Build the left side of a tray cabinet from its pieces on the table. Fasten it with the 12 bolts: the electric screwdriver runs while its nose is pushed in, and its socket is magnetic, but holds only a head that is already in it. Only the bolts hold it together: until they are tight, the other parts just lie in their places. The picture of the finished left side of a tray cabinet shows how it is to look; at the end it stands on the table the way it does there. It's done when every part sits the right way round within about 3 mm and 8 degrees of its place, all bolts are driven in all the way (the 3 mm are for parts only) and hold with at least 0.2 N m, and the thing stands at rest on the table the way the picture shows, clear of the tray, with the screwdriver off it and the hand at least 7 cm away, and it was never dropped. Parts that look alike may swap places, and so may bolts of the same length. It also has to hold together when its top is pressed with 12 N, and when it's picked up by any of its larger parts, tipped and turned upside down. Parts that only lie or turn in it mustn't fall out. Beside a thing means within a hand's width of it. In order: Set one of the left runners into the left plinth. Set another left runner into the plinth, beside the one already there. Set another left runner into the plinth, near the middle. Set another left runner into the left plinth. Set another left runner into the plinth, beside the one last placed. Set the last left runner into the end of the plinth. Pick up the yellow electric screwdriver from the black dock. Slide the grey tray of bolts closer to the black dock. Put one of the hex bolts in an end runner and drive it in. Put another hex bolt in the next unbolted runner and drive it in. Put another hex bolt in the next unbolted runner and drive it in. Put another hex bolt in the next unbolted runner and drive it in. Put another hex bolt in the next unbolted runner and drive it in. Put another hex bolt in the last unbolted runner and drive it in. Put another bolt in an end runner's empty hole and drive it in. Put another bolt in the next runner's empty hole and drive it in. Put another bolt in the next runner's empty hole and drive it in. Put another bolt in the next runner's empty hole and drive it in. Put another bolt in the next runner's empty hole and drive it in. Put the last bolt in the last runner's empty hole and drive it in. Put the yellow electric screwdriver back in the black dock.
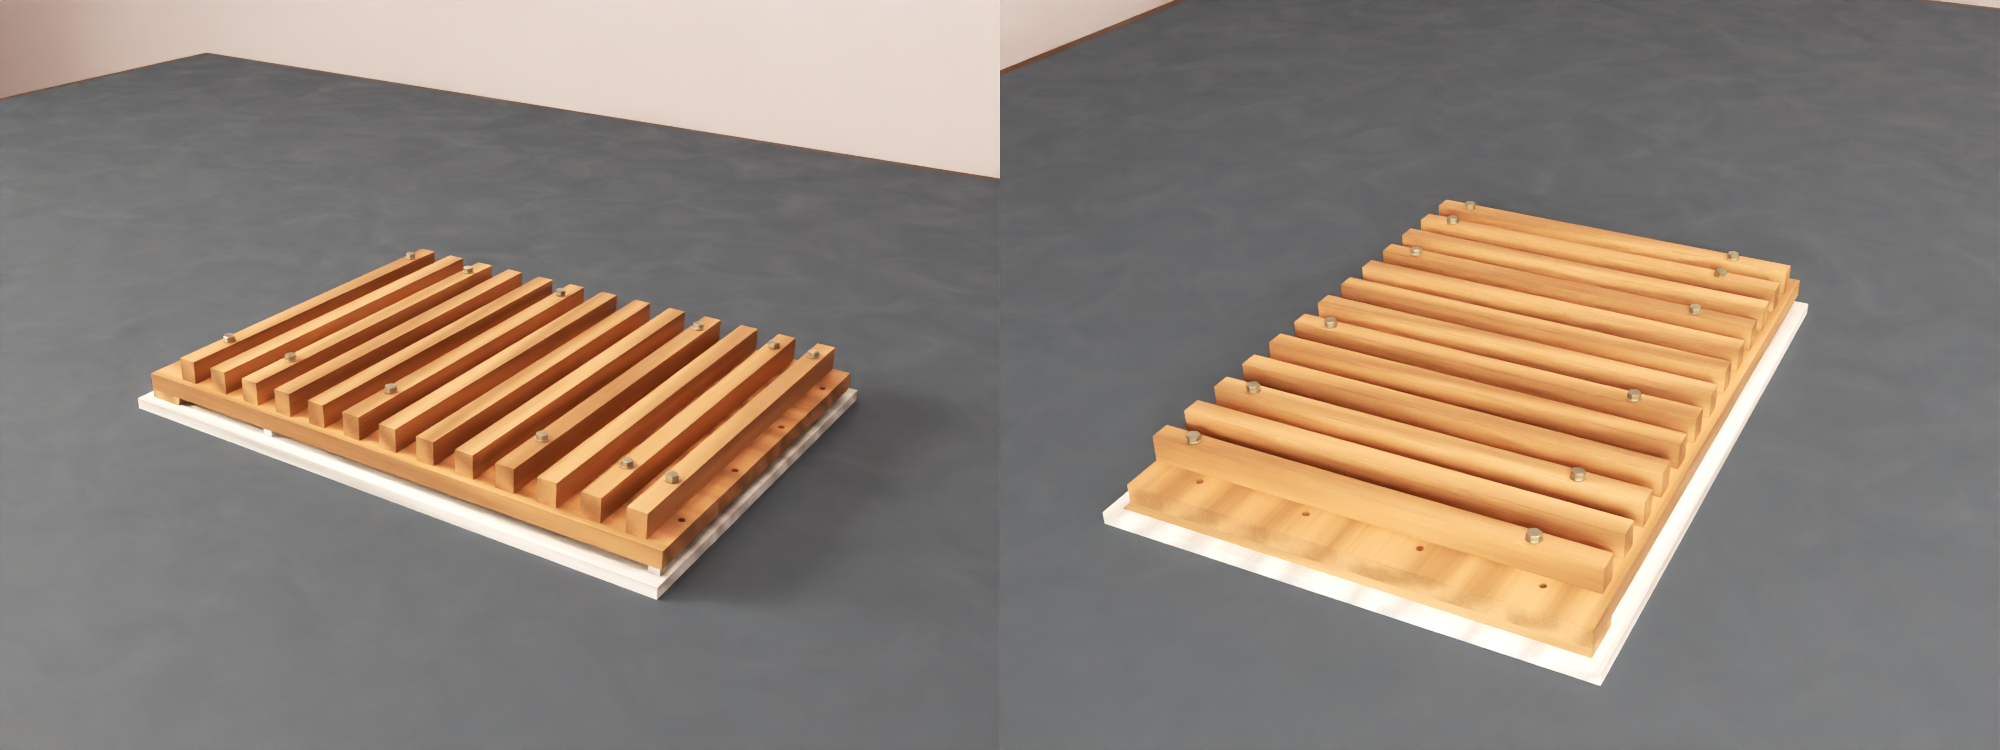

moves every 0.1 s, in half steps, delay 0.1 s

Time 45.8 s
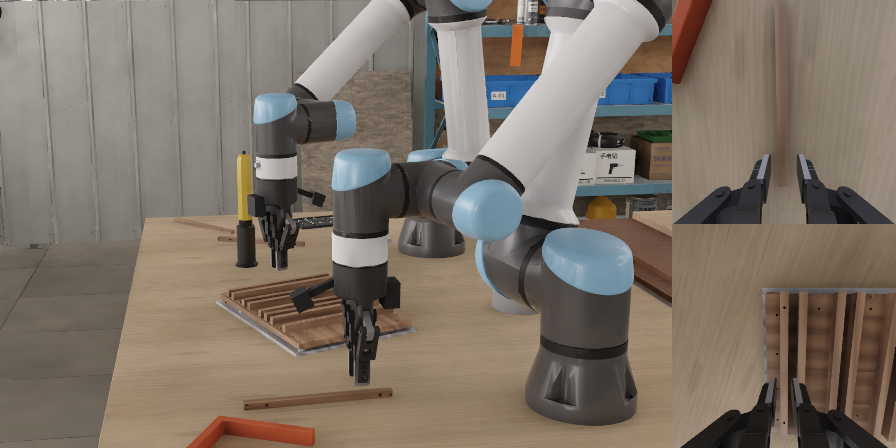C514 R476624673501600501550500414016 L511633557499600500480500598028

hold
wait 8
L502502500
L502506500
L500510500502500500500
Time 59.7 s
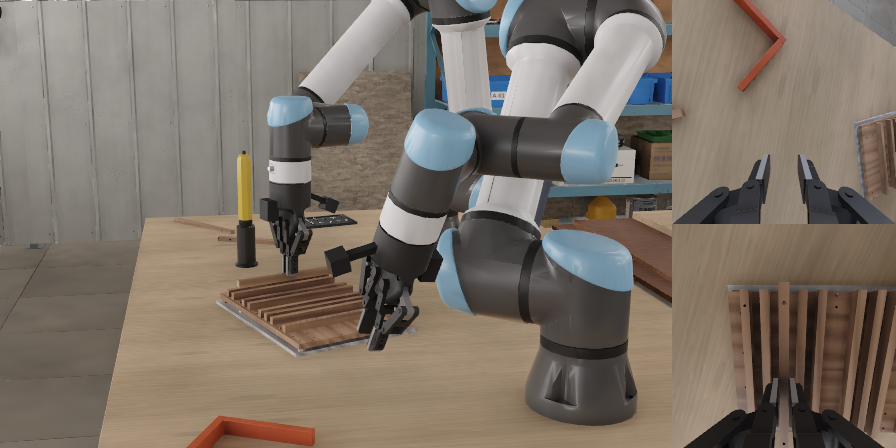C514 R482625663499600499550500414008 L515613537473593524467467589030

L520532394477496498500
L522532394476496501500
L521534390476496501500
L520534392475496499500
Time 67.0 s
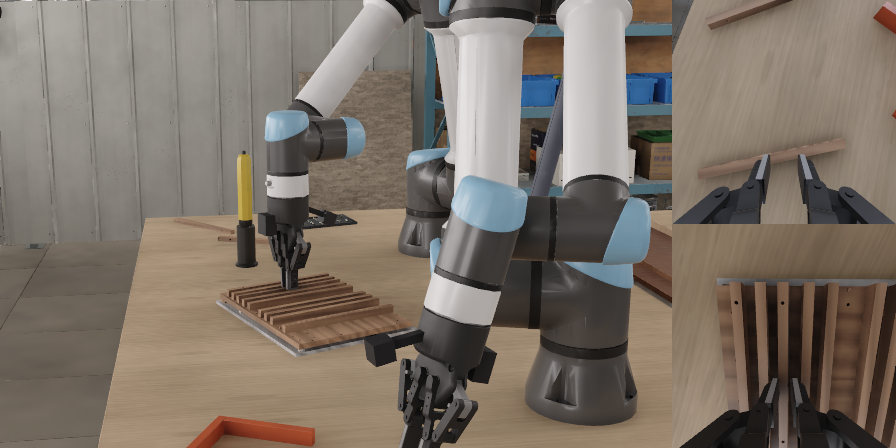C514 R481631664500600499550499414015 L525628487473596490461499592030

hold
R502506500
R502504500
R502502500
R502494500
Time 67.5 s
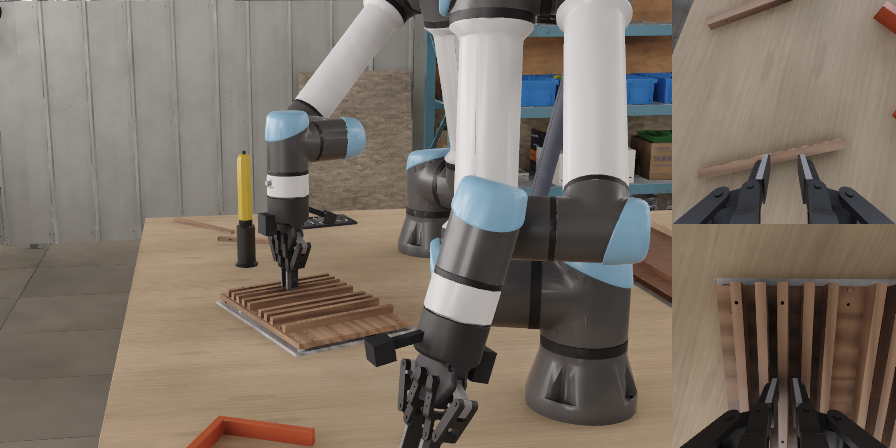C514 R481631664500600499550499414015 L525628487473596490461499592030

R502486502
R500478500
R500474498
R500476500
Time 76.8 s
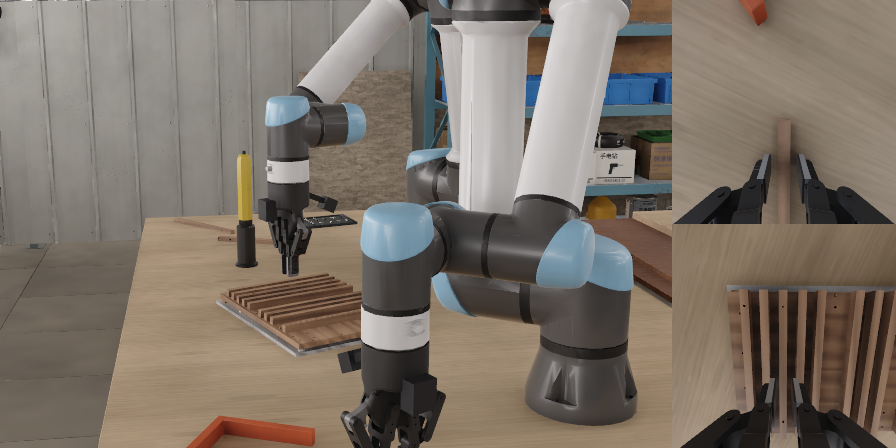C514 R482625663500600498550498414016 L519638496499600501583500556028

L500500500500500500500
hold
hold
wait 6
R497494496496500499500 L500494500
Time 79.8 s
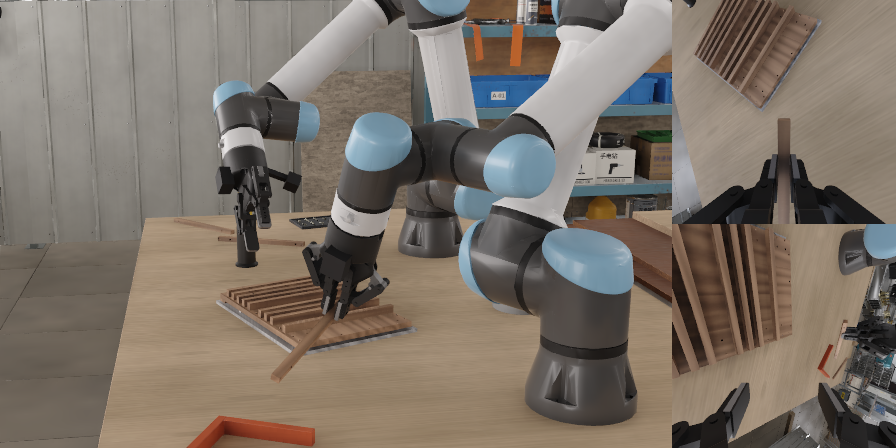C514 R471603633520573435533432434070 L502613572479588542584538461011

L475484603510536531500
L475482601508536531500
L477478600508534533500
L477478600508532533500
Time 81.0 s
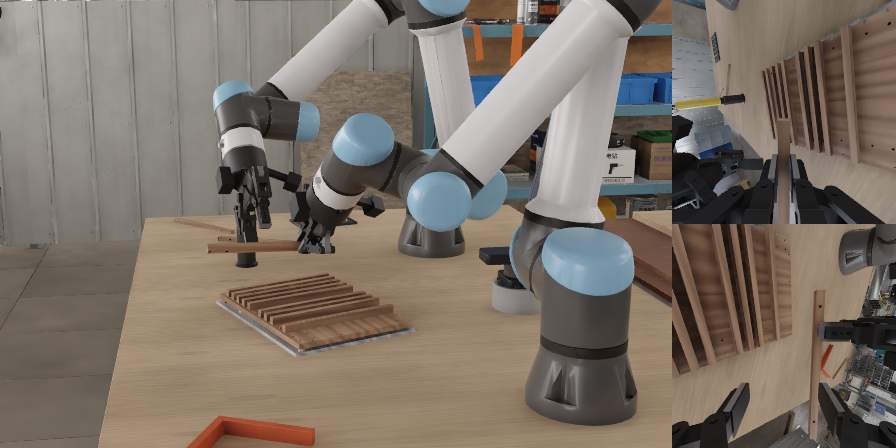C514 R471603633520573435533432434070 L490603623468568566521573435011

hold
hold
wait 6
R500500500500500500460
R501498496500500500460
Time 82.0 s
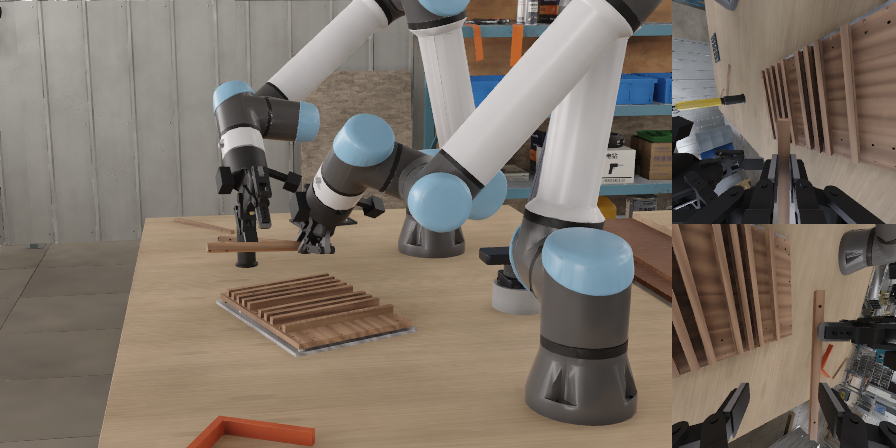C514 R471603633520573435533432434070 L490603623468568566520573435011

R504494489500500500460
R510488480498500500486
R515484471
R516484466
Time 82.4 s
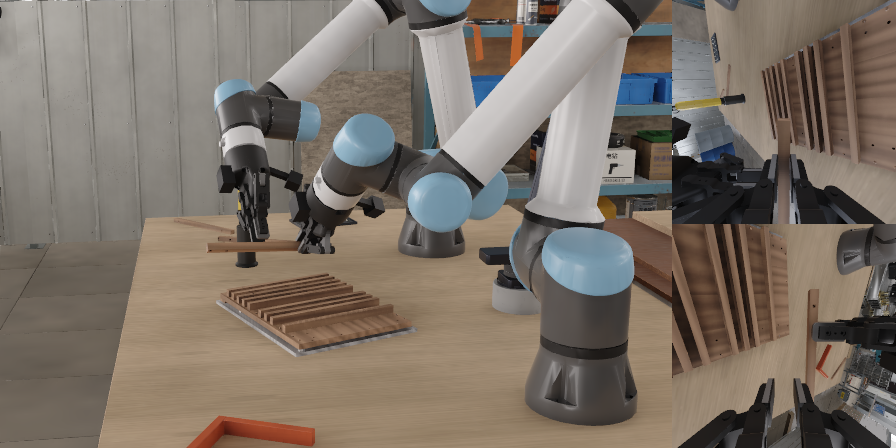C514 R472601631520573434533432434022 L490603623468568566520573435011

R516486466
R513494473
R507504482
R502510489
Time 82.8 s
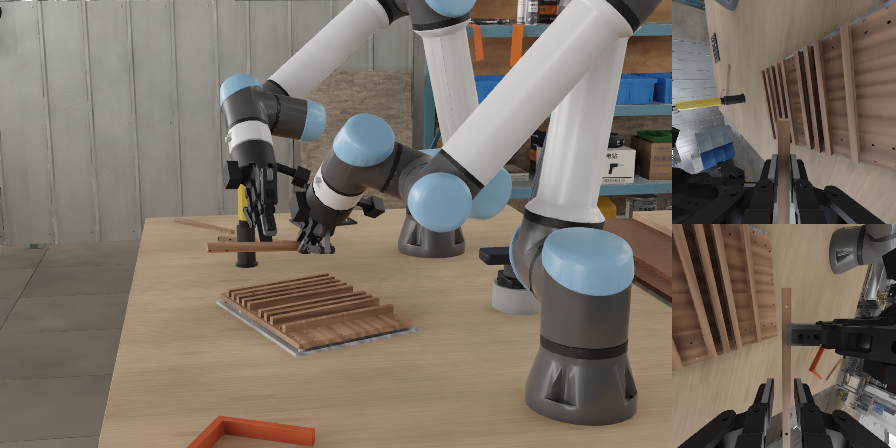C514 R475599624520573434533432435022 L490603623468568566520573435011

R501510494
R501506496
hold
hold
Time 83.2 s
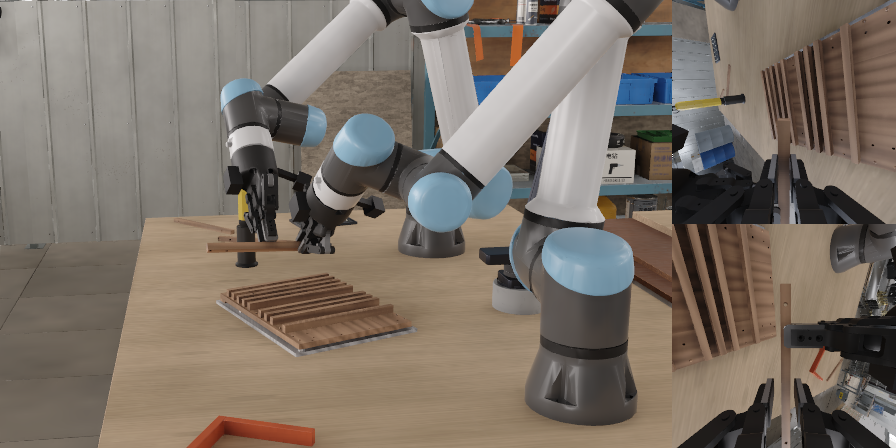C514 R475601622520573434533432435022 L490603623468568566520573435011

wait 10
R500500498
hold
hold
hold
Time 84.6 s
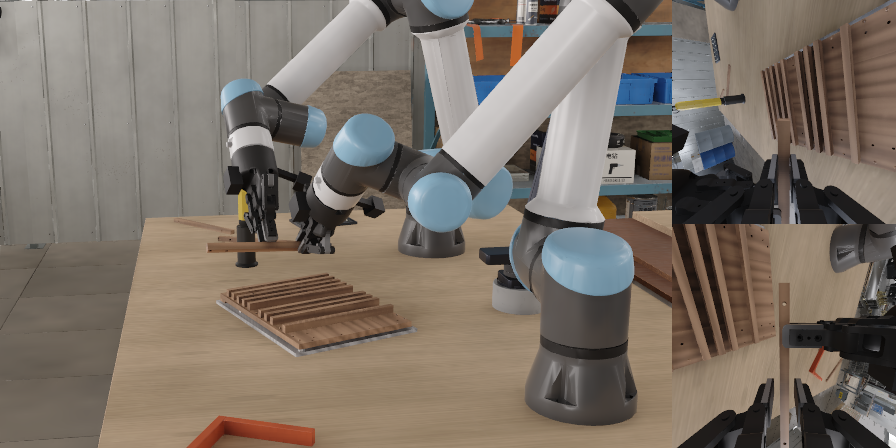C514 R475601622520573434533432435022 L490603623468568566520573435011

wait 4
R502500498
hold
R500500500
hold
hold
R500500500500500500478
hold
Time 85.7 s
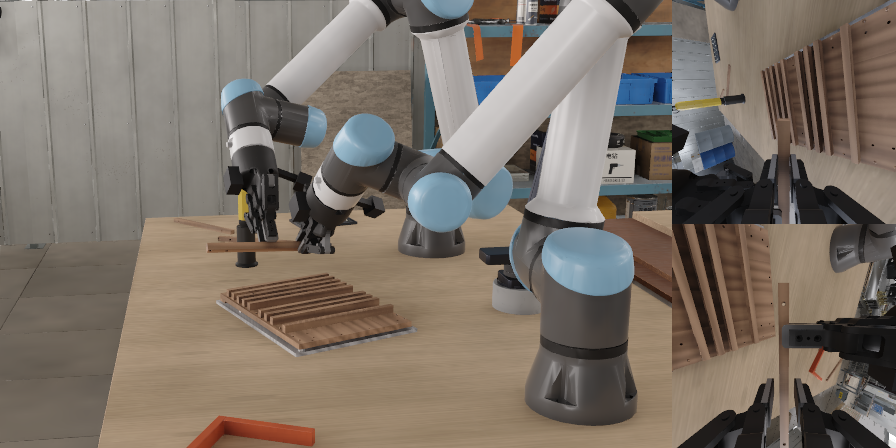C514 R475601622520573434533432435022 L490603623468568566520573435011

hold
hold
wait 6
L500500500500500500517
hold
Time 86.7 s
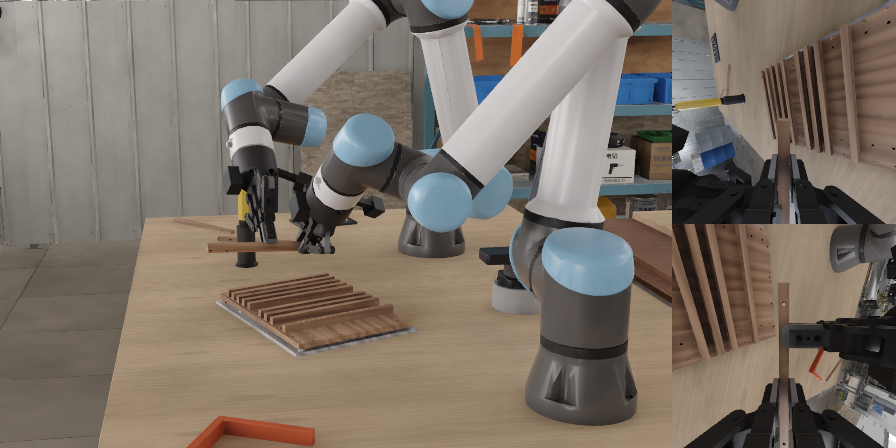C514 R475601622520573434533432435008 L490603623468568566520573435011

hold
hold
hold
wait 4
L502496498
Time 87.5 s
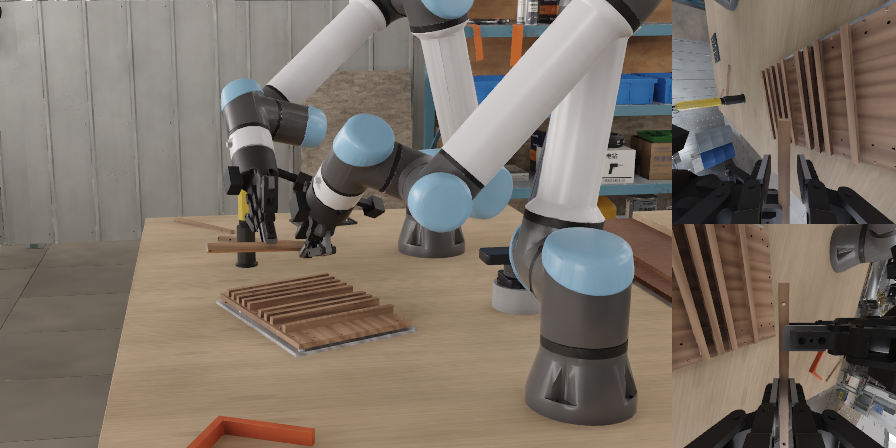C514 R475601622520573434533432435008 L490603623468568566520573435028

L505490493
L509480482
L512470469
L515464454501496496500
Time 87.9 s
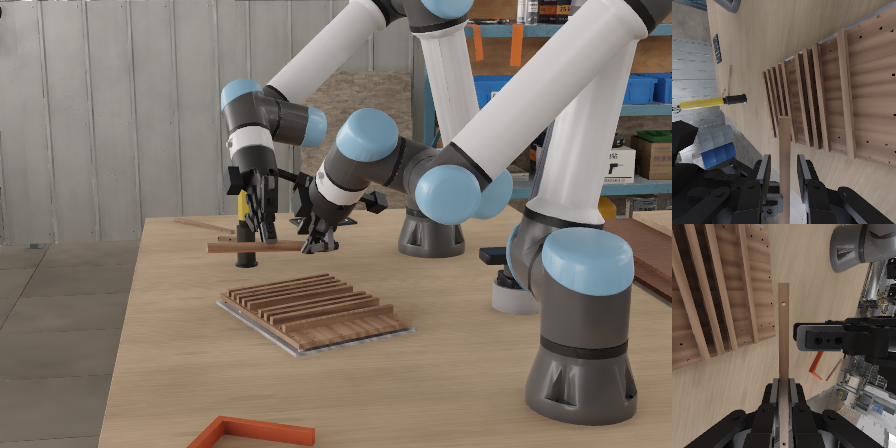C514 R475601622520573434533432435008 L491599620468567566520573435028

R502502502502498500500 L515464442500492492505
R506508511509498502500 L511474431501484484500
R512516522518498507500 L503488422501474473496
R524526540529498513500 L493506412501462465500
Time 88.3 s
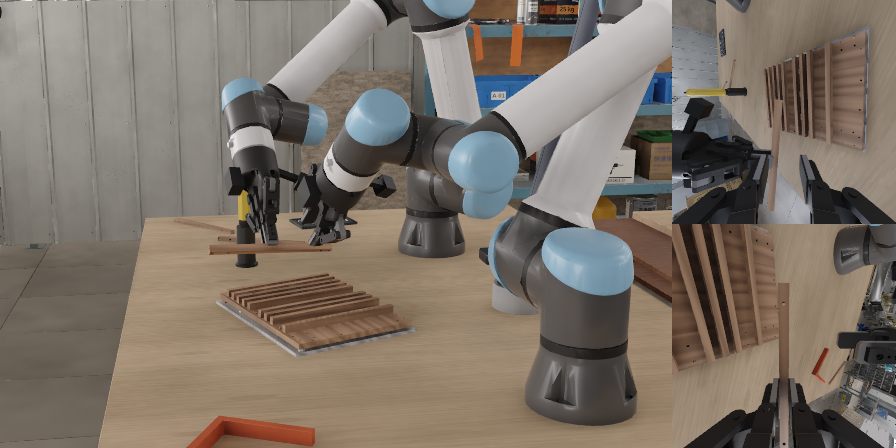C514 R476602624520576437534435432008 L494593607467569565532572439033

R531536555540496517500 L486518407501456461500
R535544566553494520500 L483524401502450459500
R539550576561492523500 L480526398502448459500
R539550572557492521500 L478526398503446461500
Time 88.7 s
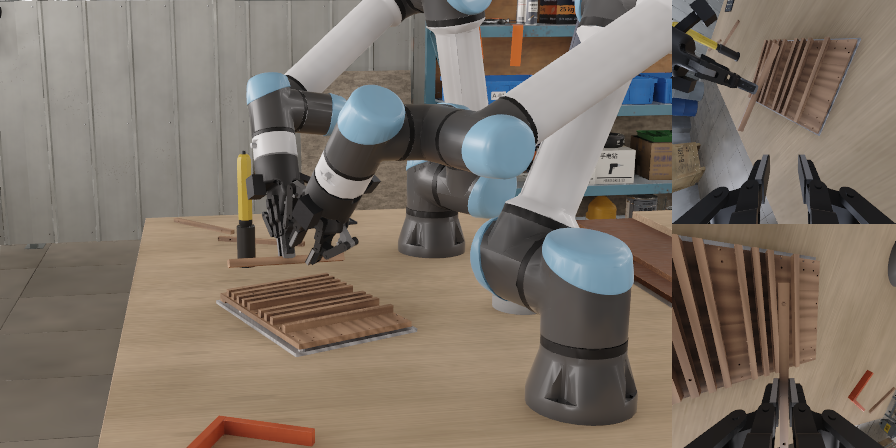C514 R483610636510593465544464418008 L491597586468576556569559459031

R532548561548494517500 L478524398501446465500
R525544542537494511500 L482526398502444467500
R516538528526496507500 L484528395502442467500
R509530515 L484526395500440467500
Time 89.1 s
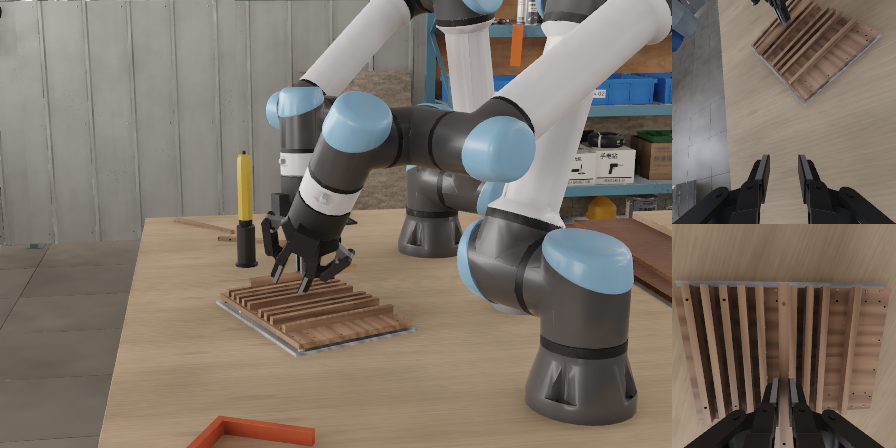C514 R489620647501600495550495414008 L487602564468583545592539494031

R505520505504500501500 L484524397500440469500
R502510500 L482526398501440473500
L482530396499438476500
L480526398500438478500
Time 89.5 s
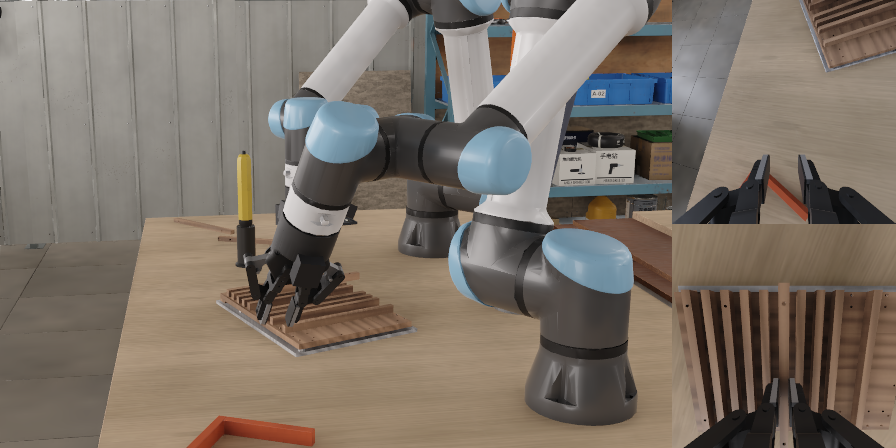C514 R490624649500600499550499413008 L483608542470589534592517536031

L480526398500438480500
L480528398499438482500
L482528398499436484500
L482528398499436486500
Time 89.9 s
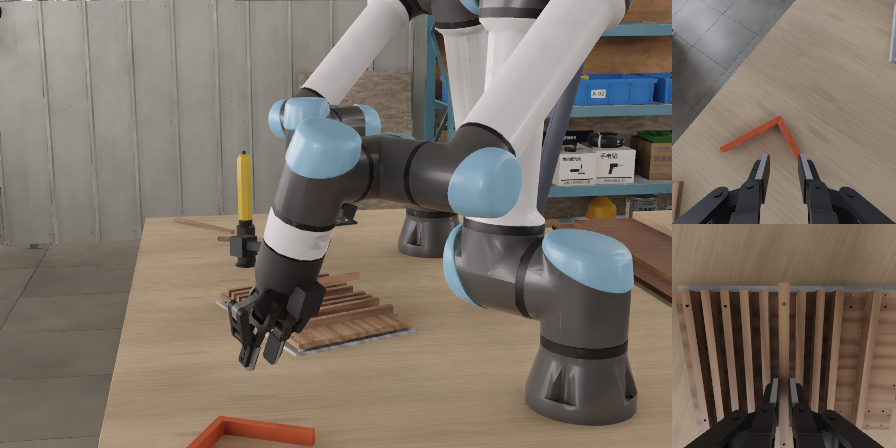C514 R490624649500600499550499413008 L479614520471593521568504574031

L482530398498434488500
L482526400498434490500
L482524400498434492500
L482522398497436494500
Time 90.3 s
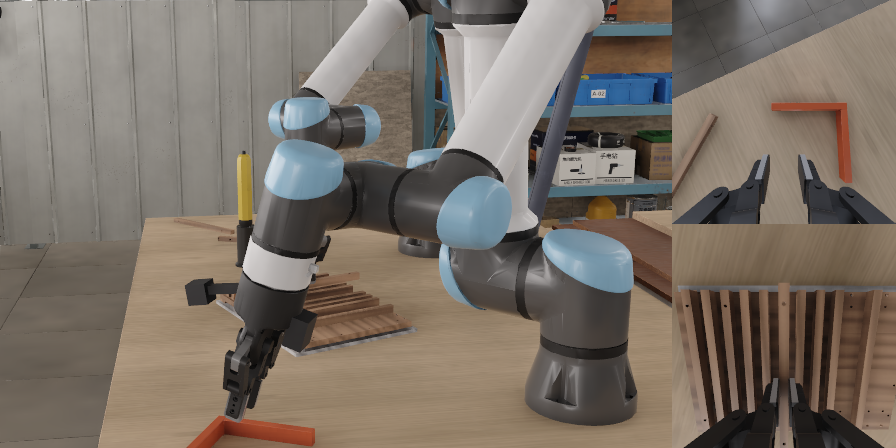C514 R490624649500600499550499413008 L475619498473596508525499597031

L482522398497436496500
L479524394496434501500
L480526400496436503500
L484524409496442503500
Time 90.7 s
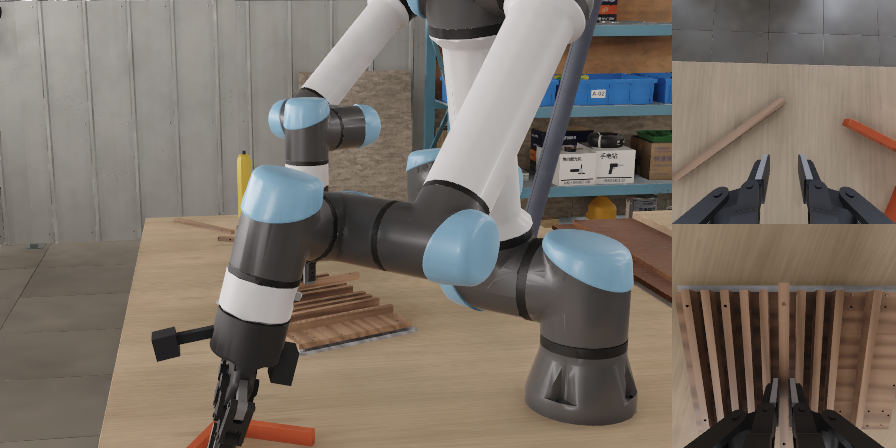C514 R490624649500600499550499413008 L472624475475597495477499597031

L487520423496452503500
L489514445496464503500
L493510467496478503500
L495506485498488502500
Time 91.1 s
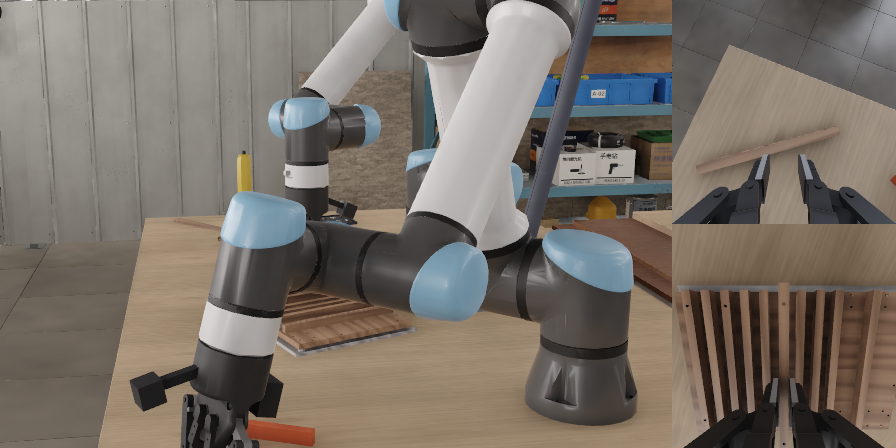C514 R490624649500600499550499413008 L469628461477596486448499585031

L497502493
hold
hold
hold
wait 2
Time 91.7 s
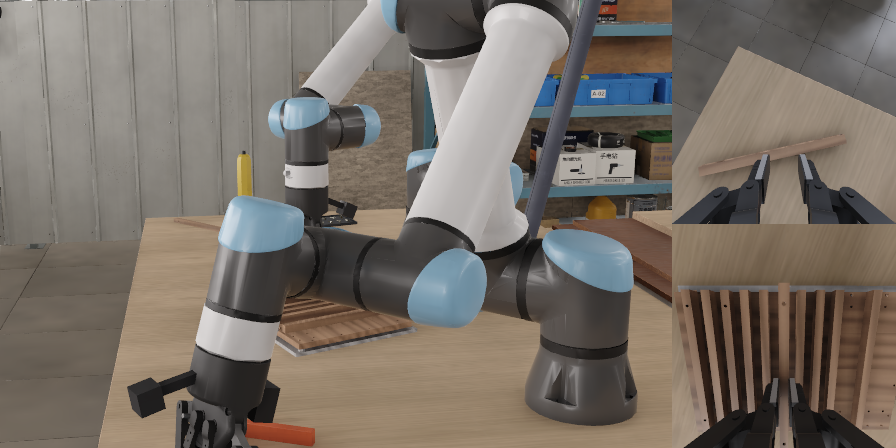C514 R490624649500600499550499413008 L469628459476596485445499583031

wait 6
R500504500
R500510500502500502500
R500514502
R500512502
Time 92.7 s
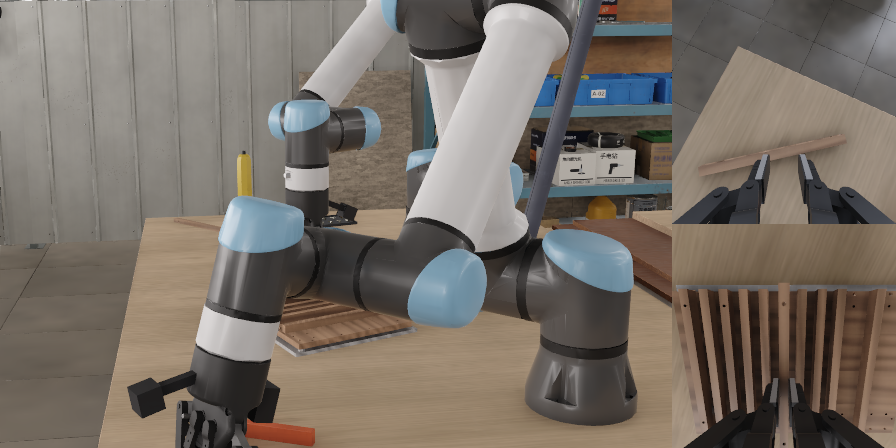C514 R490625649499600500550500413008 L469628459476596485445499583031

R500512502
R500512502
R500512502
R498512500
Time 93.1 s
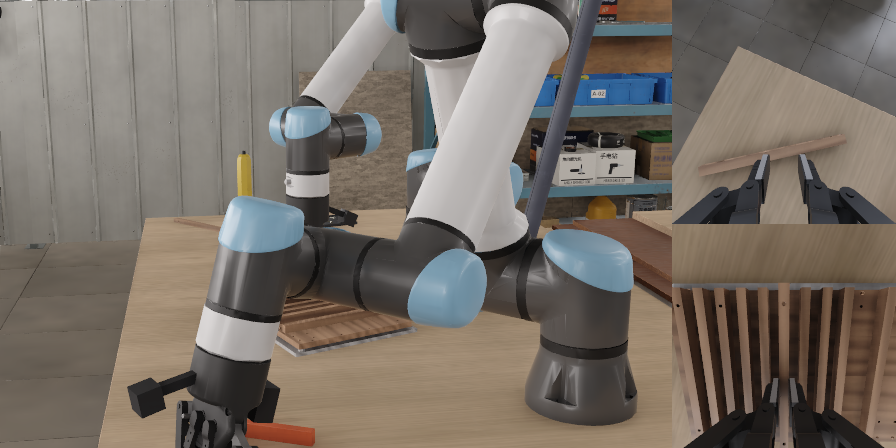C514 R490628649499600500550500413008 L469628459476596485445499583031

R498512500
R500510500
R502508500
R502506500
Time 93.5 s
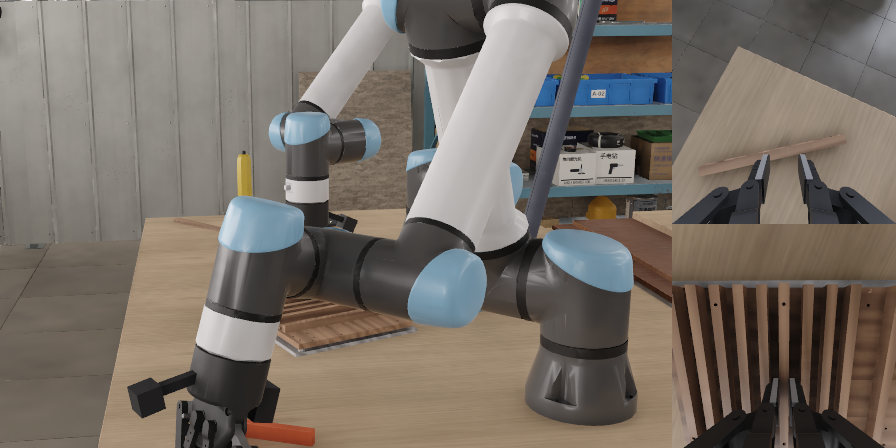C514 R490631649499600500550500413008 L469628459476596485445499583031

hold
R500500500
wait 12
R500500498
hold
hold
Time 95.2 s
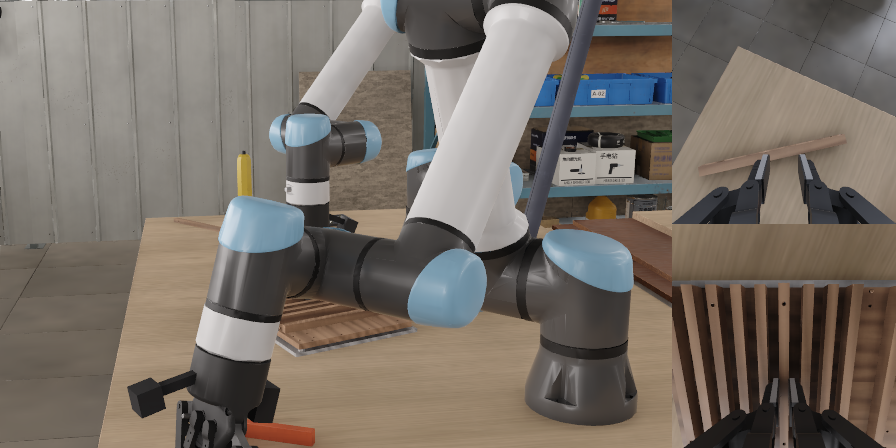C514 R490631649499600500550500413008 L469628459476596485445499583031

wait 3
R500502500
hold
R500502500
R500502500
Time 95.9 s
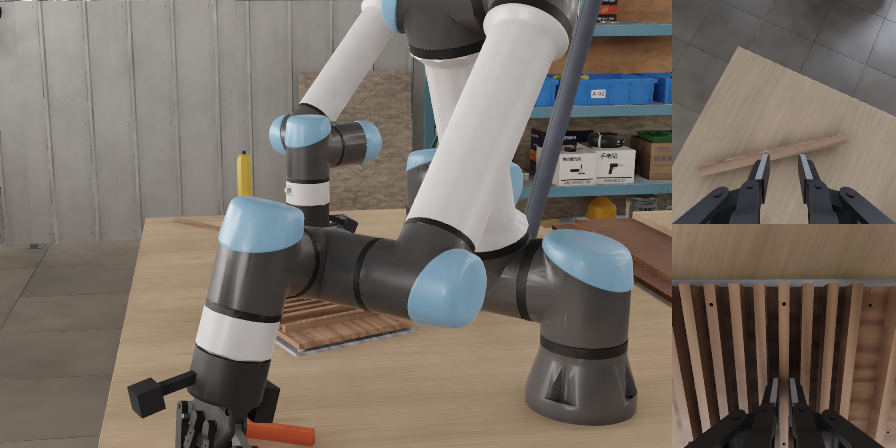C514 R490631649499600500550500413008 L469628459476596485445499583031

R500504500
hold
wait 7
R500504500500500500514
R500502500500500500507
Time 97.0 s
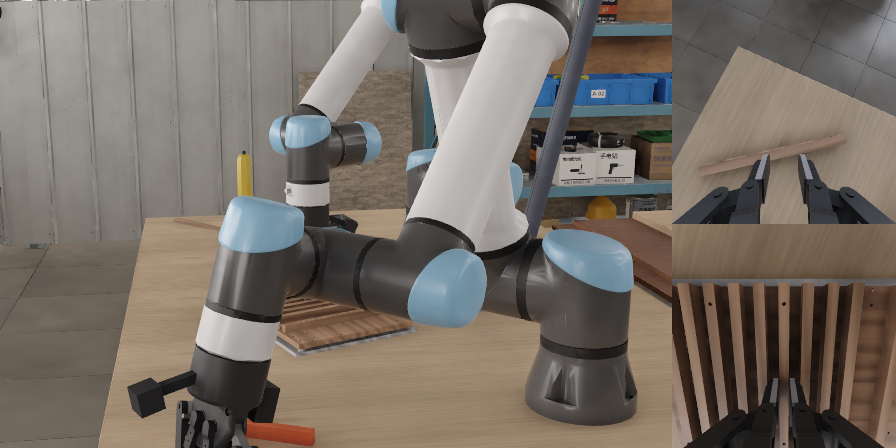C514 R490632649499600500550500413008 L469628459476596485445499583031

R500502500
hold
hold
hold
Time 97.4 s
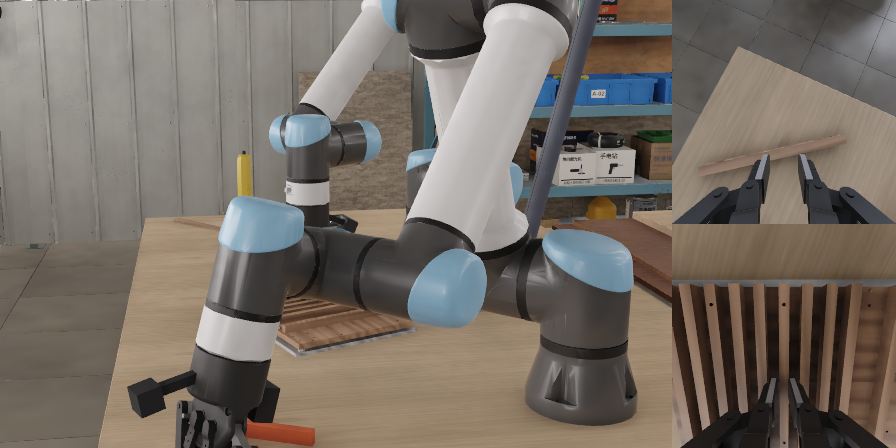C514 R490631649499600500550500413014 L469628459476596485445499583031

R498504502
R498502502
R498500500
R500494500
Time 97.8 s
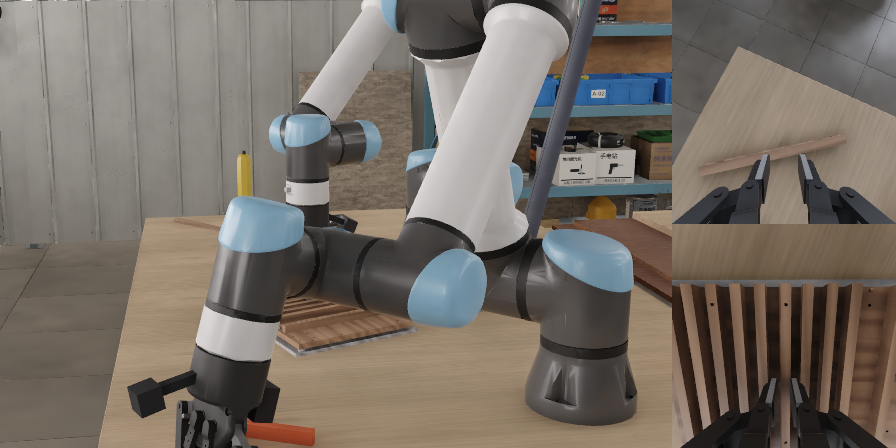C514 R490631649499600500550500413015 L469628459476596485445499583031

R500486500
R500478500
R500474500
R500478500
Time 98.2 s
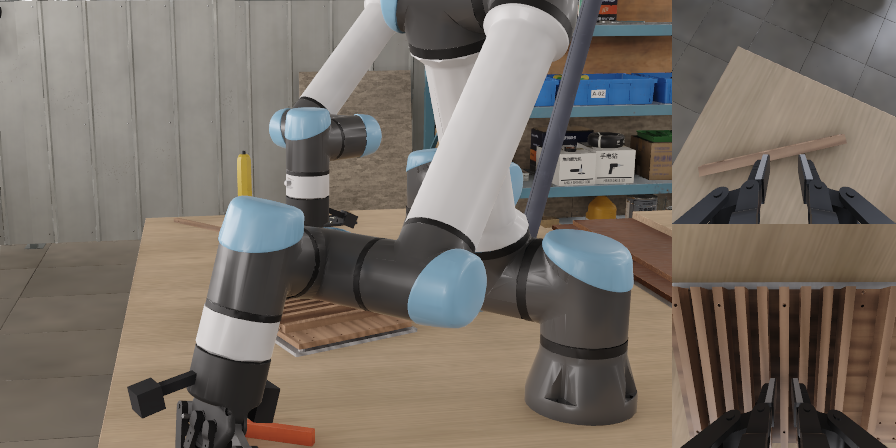C514 R490628649499600500550500413016 L469628459476596485445499583031

R500484500
R500490498
hold
R500500500
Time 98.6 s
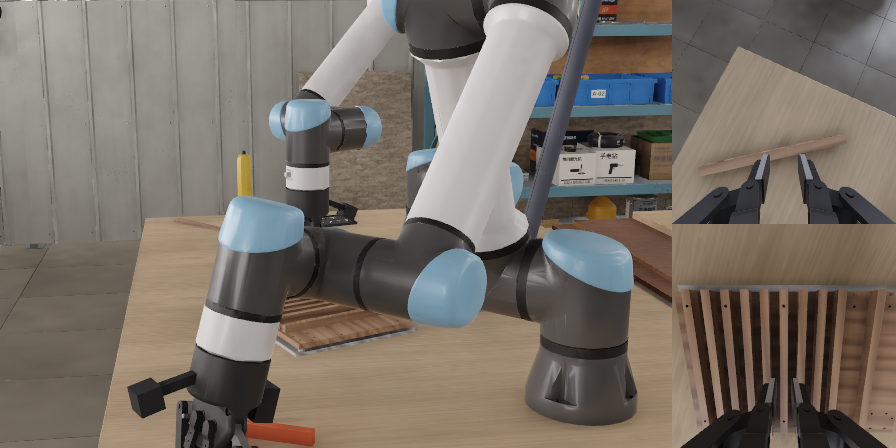C514 R490625649499600500550500413016 L469628459476596485445499583031

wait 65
L500500500500502500500
L498500502500508498500
L496500503497516494503
L495502505496528491503
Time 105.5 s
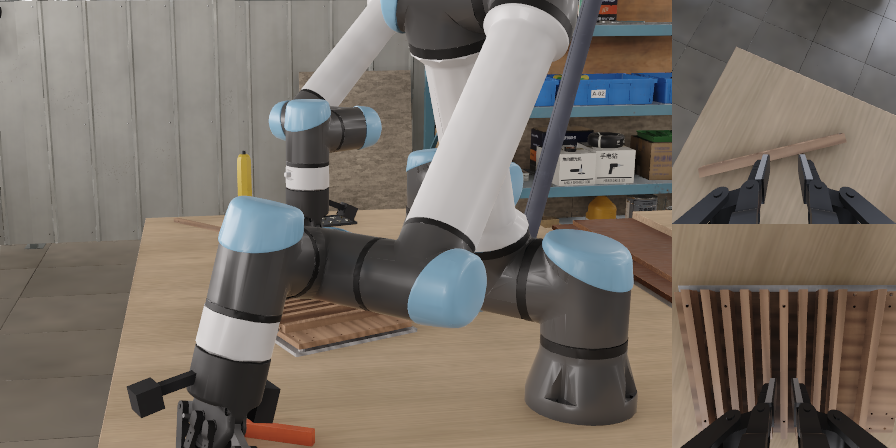C514 R490625649499600500550500413016 L469628460477596486447500585031

L491502508495542487497
L490502510497552484500
L488500511497560482500
L486502513499564482500
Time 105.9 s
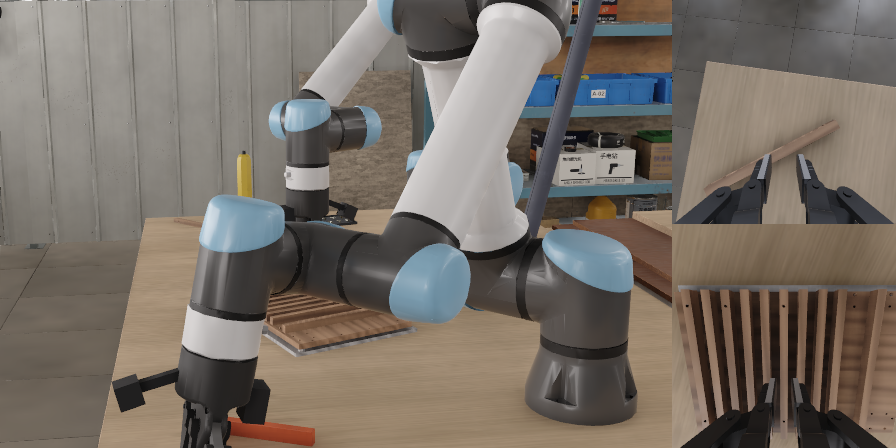C514 R490625649499600500550500413016 L467629461482598489475506597028

L484502511499566482500
L486502511501566484500
L486502511501564485500
L485504509502560487500
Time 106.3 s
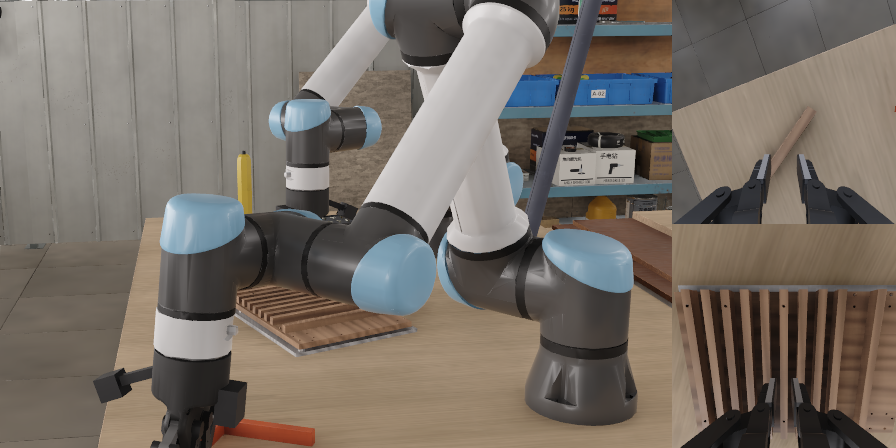C514 R490625649499600500550500413016 L464629464491599495526507596028

L486508511504558489500
L489512508504546491500
L493514505503532493500
L496512503501518496500
